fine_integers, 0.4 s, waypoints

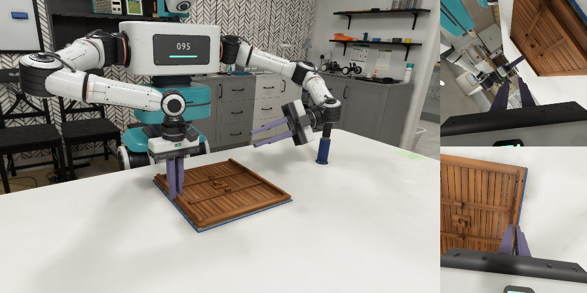R 401 -141 31, 0 1 -100, 2 -100 -1, 9. L 459 86 179, -18 -95 -26, 47 16 -87, 25. Base. Camera 1107 -431 457, -80 49 -35, 51 86 3
40081,-14067,3148,-31294,-249,-57,852,45937,8610,17899,7365,22642,-18004,2542,0,0,0

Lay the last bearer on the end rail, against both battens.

40078,-14069,3014,-31296,-253,-85,2152,45925,8590,17916,7367,22642,-18004,2542,0,1,0
